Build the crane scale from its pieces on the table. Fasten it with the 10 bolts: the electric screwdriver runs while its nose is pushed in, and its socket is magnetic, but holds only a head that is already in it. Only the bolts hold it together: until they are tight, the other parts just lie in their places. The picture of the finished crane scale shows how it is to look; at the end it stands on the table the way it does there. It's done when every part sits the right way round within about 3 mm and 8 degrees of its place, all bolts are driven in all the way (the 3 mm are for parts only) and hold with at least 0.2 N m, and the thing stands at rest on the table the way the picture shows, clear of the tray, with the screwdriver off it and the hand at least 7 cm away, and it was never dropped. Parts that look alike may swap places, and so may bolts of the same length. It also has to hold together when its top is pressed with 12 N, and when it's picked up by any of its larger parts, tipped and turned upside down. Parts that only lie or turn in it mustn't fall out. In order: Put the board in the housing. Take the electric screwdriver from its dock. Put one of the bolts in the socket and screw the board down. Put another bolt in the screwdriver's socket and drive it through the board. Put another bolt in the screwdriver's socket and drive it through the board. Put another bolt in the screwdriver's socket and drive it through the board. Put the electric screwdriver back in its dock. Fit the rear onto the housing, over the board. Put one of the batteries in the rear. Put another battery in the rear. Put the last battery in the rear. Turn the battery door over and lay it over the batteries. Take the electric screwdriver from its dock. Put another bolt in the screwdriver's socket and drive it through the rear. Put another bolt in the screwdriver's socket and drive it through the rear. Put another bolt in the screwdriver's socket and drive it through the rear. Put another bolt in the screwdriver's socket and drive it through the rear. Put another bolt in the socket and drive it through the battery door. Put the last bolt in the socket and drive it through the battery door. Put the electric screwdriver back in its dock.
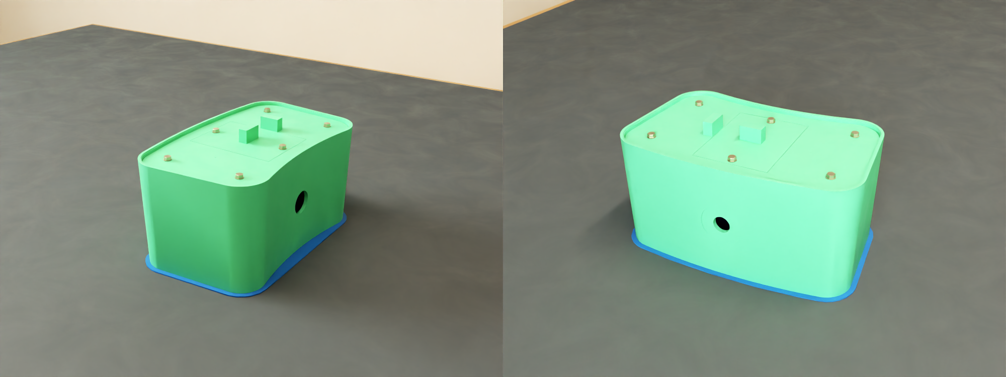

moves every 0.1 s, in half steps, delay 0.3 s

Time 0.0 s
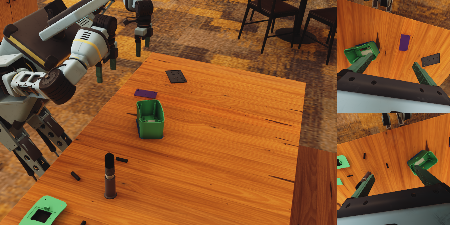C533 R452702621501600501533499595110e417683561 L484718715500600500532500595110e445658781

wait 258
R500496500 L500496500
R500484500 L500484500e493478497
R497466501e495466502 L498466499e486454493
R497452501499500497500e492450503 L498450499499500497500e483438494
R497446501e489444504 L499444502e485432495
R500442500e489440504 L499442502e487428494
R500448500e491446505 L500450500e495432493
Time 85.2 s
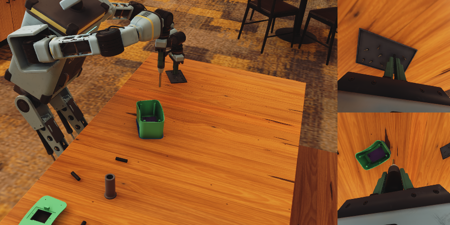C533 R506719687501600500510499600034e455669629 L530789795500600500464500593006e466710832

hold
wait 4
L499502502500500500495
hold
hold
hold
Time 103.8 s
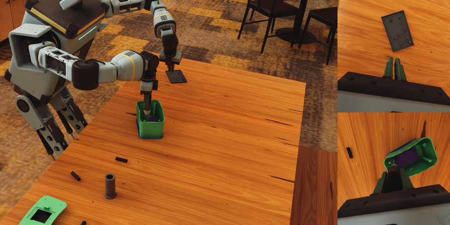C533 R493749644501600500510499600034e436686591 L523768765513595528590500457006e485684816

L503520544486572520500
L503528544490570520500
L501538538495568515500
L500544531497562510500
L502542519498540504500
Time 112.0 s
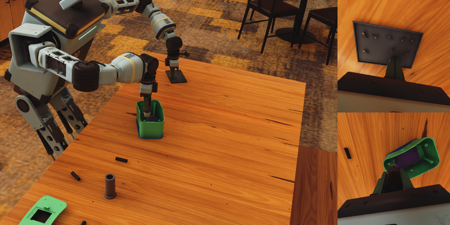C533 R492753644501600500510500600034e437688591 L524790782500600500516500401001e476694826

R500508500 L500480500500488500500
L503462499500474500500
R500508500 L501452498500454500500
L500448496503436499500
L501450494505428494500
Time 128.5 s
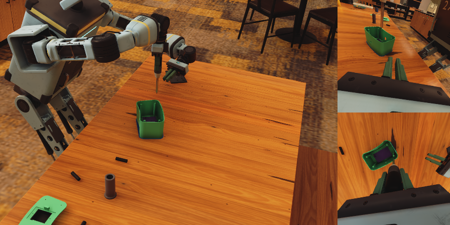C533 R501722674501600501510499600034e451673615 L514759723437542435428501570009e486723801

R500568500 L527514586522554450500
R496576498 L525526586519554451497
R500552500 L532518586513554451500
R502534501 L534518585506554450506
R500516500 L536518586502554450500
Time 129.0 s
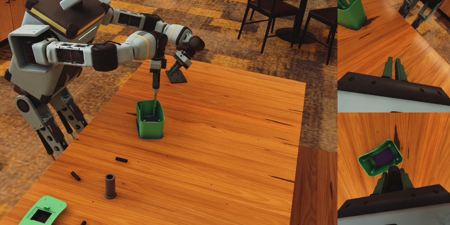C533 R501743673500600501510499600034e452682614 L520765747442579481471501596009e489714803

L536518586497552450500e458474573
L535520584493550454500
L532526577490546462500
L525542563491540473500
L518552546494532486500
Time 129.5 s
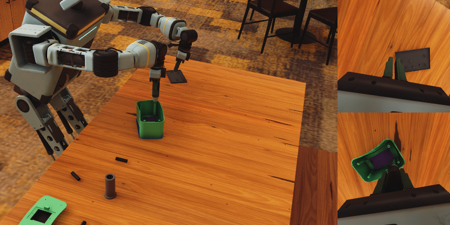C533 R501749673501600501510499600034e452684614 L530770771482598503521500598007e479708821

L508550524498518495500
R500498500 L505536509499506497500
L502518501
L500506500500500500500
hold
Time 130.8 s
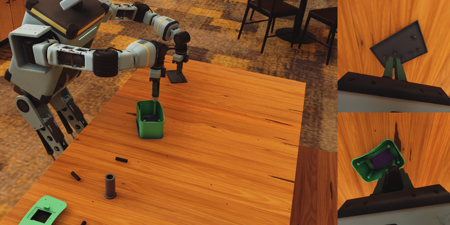C533 R501749673501600501510499600034e452684614 L535783784500600500548500588007e473709827

hold
hold
hold
hold
hold
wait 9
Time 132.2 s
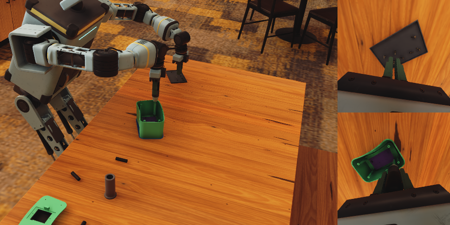C533 R501749673501600501510499600034e452684614 L535783784500600500548500588007e473709827

hold
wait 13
R502500501
R501504503
R501506503
R502504501
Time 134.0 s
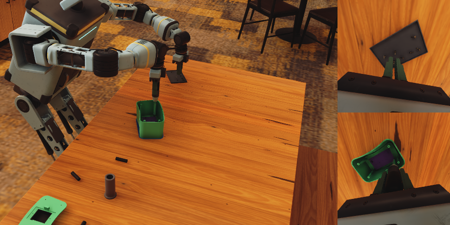C533 R501749673501600501510499600034e452684614 L535783784500600500548500588007e473709827

R500502500 L499506502
R500504500 L496518503500502500500
R500504500 L496526503
R500504500 L496526503
R500504500 L497522501
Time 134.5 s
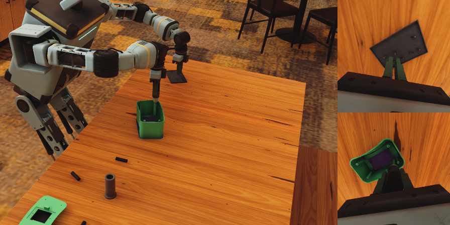C533 R501751673501600501510499600034e452685614 L535784784500600500548500588007e473710827

L497520501
R500500500 L500512500
L500506500
hold
hold
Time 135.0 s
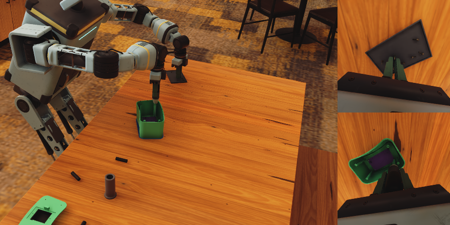C533 R501752673501600501510499600034e452686614 L534790784500600500549500587007e473712826

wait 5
R500500500 L500502500500502500493
R500504500
R500508500 L500502500500500500500
R500510500
R500510500
R500510500
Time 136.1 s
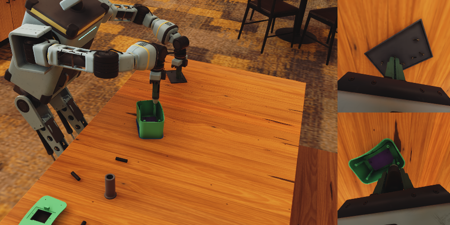C533 R501753673501600500510499600034e452686614 L534790784500600500549500587002e473712826

L500496500500498500500
L500478500500494500500
L501456498500486500500
R500508500 L498434495502470505500
L494420488505456513500e513474495
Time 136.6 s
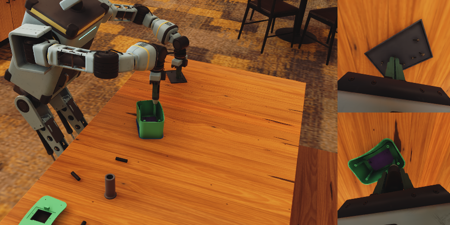C533 R501753673501600500510500600034e452687614 L534789784500600500548500588002e473711826

L488418474506448525500
L482426458505444536500
L479442443502442541500
L475458432499442544500
L472472424494442544500
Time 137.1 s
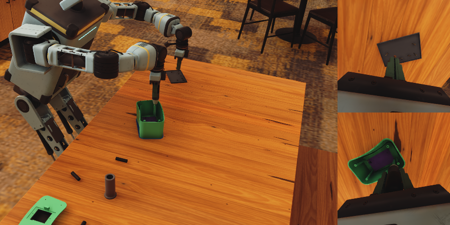C533 R501753673501600500510500600034e452687614 L532770780487599501514501599002e478707823

R500510500 L473482423488444543500
L476490420485444541500
L477494418480444541500e502520486
L479494414475444539500
L482492413470444534500
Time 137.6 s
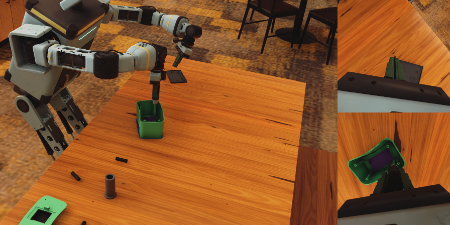C533 R501754673501600500510500600034e452687614 L525761761453586479460501592002e485711812

L483492410467442531500
L487492407465444527500
L487492407465448523500
L489492417468456516500
L491494436476468508500
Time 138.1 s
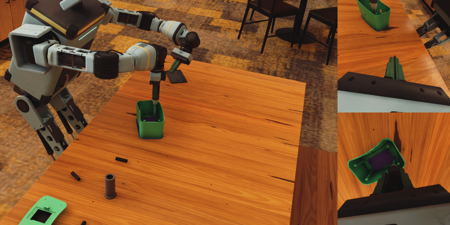C533 R501754673501600500510500600034e453687614 L520759737451557434419499559002e480719814

R500510500 L493496459485480504500
L498498481493490501500
hold
hold
hold
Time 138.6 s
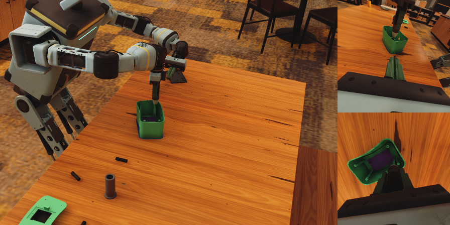C533 R501754673501600500510500600034e453687614 L517757720470535411405500532002e475725817

hold
hold
hold
hold
hold
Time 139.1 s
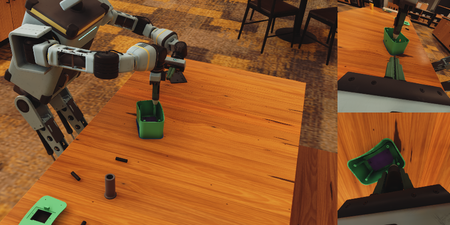C533 R501754673501600500510500600034e453687614 L517757720470535411405500532002e475725817

hold
hold
hold
R500508500
hold
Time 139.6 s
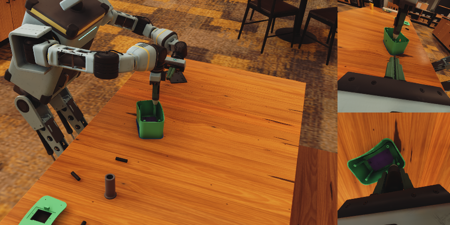C533 R501754673501600500510500600034e453687614 L517757720470535411405500532002e475725817

hold
hold
hold
hold
hold
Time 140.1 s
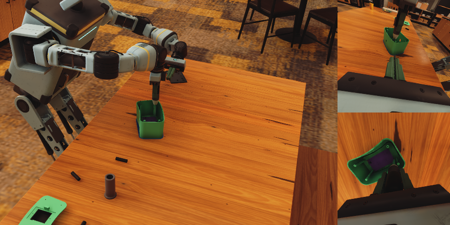C533 R501754673501600500510500600034e453687614 L517757720470535411405500532002e475725817

R501508498500502500500
hold
hold
hold
hold
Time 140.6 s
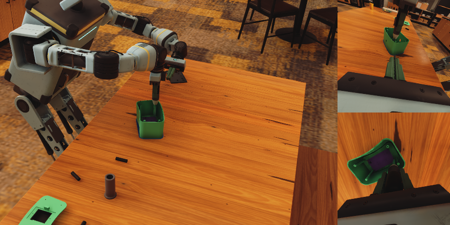C533 R501754674500600500510500599034e453687615 L517757720470535411405500532002e475725817

hold
hold
R500496500
R500480500
R500458500
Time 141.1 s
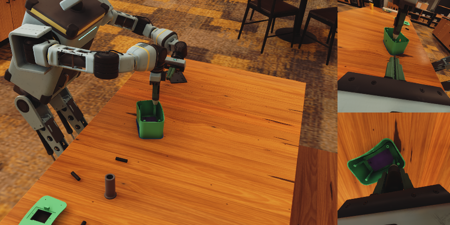C533 R501754673500600500510500599034e453687615 L517757720470535411405500532002e475725817

R500428500
R497414501 L494500488497500501500e504496497
R499406502 L489500472495500502500
R502400501 L483500452492500503500
R502402505 L476502435489500504500
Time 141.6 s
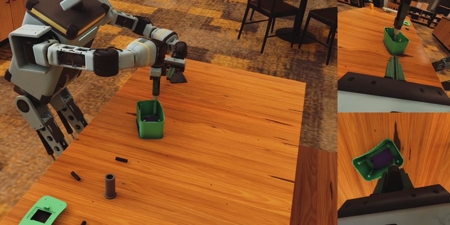C533 R501743673501600500510500599034e452680614 L517757720470535411405500532002e475725817

R508424529 L471502422487500505500
R516454559 L471502417484500506500
R520482565 L473502418484500506500
R516494550 L476502426487498505500
R508500526 L480500439489498504500
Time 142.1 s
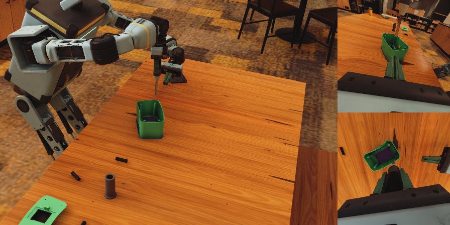C533 R503720678500600500510500599034e453670622 L511757703469525408405500532002e477733808

R502500510 L483498456492500503500
L492500476
L497500492
hold
hold
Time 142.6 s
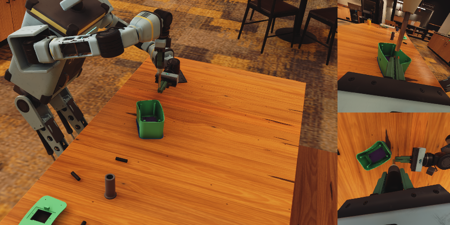C533 R505719687501600500510500599034e455670629 L506757687468514406405500532002e477740799

hold
hold
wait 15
L498500499500500500509
L498494499
L499484502
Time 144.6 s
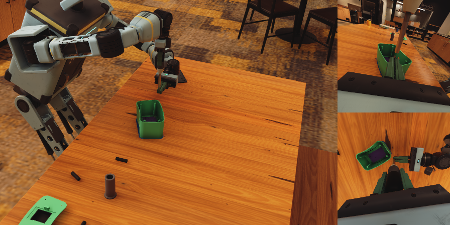C533 R505719687501600500510500599034e455670628 L506757686468514406405500532002e477740799

L499480502e505486507
L499484502500500500509
L500490500
L500490500
L498488499
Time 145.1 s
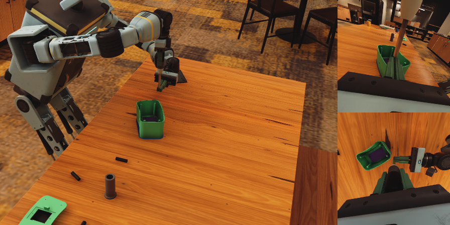C533 R505719687501600500510500599034e455670629 L506754687469514406405499532003e478737800

L498488499
L500490500496500500500
L500490500
L500492500492500503500
L501494498489500504500
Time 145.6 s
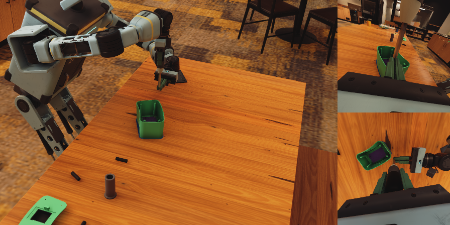C533 R505718687500600500510500599034e455670629 L505752687469514406405500532003e478737801

L501494498487500505500
L499496497489500504500
L498500499492500503500
L500506500
L500506500
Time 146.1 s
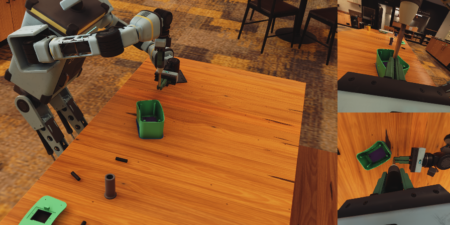C533 R505718687500600500510500599034e455670629 L505752686468506405405500532003e476740799

hold
hold
hold
hold
hold
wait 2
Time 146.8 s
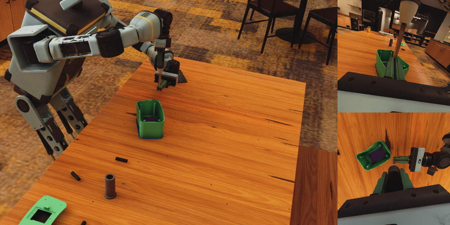C533 R505719687501600500510500599034e455670629 L505753686468504405405499532003e476742799

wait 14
L500500500500500500515
L500500500500500500507
hold
L498500499500500500497
L500500500500500500497
L500500500500500500497
L503500508
L508500524
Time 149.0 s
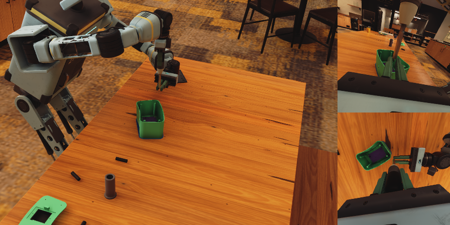C533 R505719687500600500510500599034e455670629 L505753686468504405405500532012e476742799

L515502547501504498500
L518504573504514497500
R495498496 L517508588509530495500e523464513
R483498485 L513512593519548489500
R468498469 L509514596526560484500
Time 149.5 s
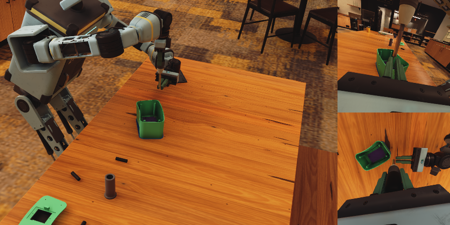C533 R505719687501600500510500599034e455670628 L508753693466505406406500534007e475739802

R453496455e475488437 L504514593528566478500
R441498447 L501516589526568473500
R436504445 L500518587523568471500
R444520451 L502518583519568469500e535450459
R467548471 L506518580516568466500e532438475
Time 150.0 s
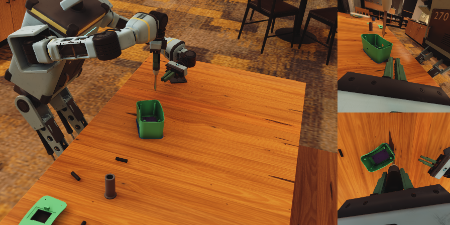C533 R497719679501600500510500599034e450669615 L510757719429529436433501574007e487727795

R487570489 L509516582511568463500e526430492
R498580499 L512518581507566463500e517436506
R500576500 L514514578502566463500e512432517
R500576500 L514514573498566463500e507428528
R500566500 L516514572492566465500e496438540
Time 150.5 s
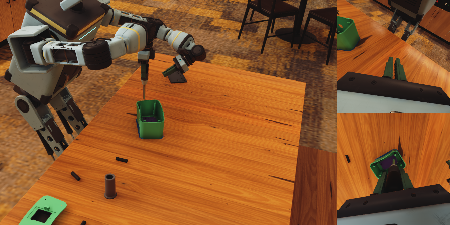C533 R488731671501600500510500599034e446675605 L511761741420559491489501599007e495711791

R499548502 L517514570487566467500
R499530502 L518512569484566468500
R499512502 L517510566481564471500
R500502500 L518510564477564473500
L519512562474564476500e449482582
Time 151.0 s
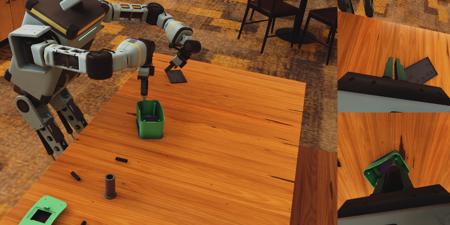C533 R488748671500600500510500599034e447684605 L516765761451583527550501587007e492698803

L516512563472564480497
L514512562469566485500
L513512564468566489505
L514516569468566493500
L512526568470564497500
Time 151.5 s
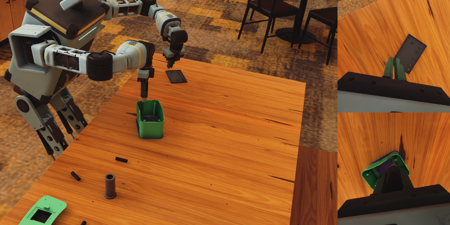C533 R488749671501600500510500599034e448684605 L520768778489596524591500543000e478695825

L510542558479556499500
L506550543487544498500
L502546523496526500500
L500534509500512500500
L500518500500504500500
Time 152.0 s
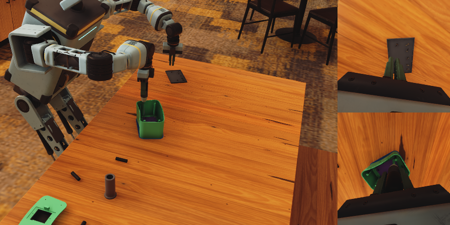C533 R488749671501600500510500599034e448684605 L523776795500600501599500487005e464696837

hold
hold
hold
hold
hold
hold
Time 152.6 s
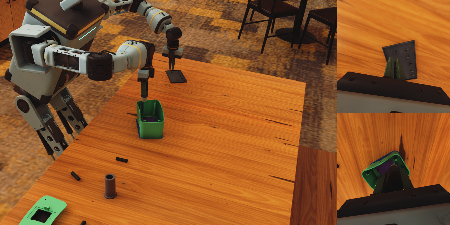C533 R488749671501600500510500599034e448684605 L524782797500600500598500478005e464697836

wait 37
R500500500
R501504503
R501504503
R500504500
R500504500 L499508502500504500500
R500504500 L500520504500508500500
R500502500 L499526506500510500500
R500504500 L498526504500508500500
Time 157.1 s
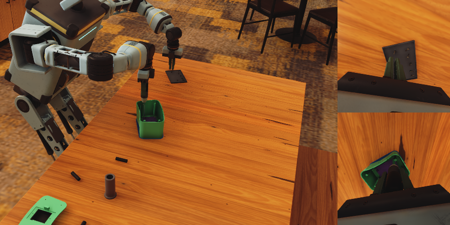C533 R488751671501600500510500599034e448685606 L524782797500600500598500478005e464697836

R500508500 L498524504500504500500
L501520503
R501508498 L500512500
hold
hold
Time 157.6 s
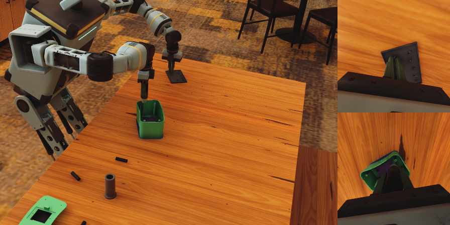C533 R488751671501600500510500599034e448685606 L523789798500600500596500472005e466699835

R500498500
hold
hold
hold
hold
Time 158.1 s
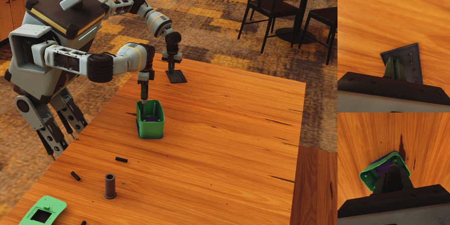C533 R488752671501600501510499599034e448686606 L523790798500600500596500472005e466699835

hold
L500500500500500500495
R500502500
R500506500
R500508500
R500510500
